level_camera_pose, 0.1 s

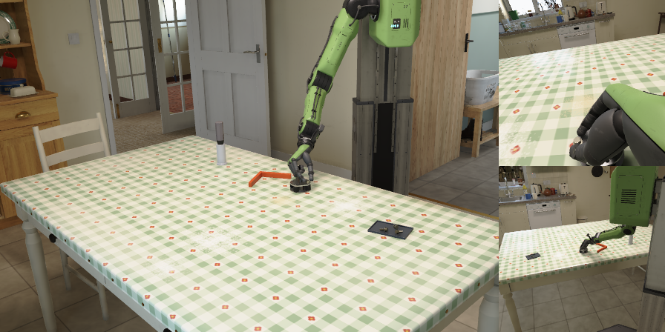R 179 639 1735, 30 74 -60, -90 0 -44, 7, tips 15 31 125, 15 61 126, 6 44 67, -10 41 60. Base. Camera 686, -2 32 95, 100 5 0
R545660684530574440410500456007t500500500i500500500m500500500r500500500 B500500500

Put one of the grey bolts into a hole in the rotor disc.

R542655685527577442411497454011t500497500i500503500m500500502r500500503
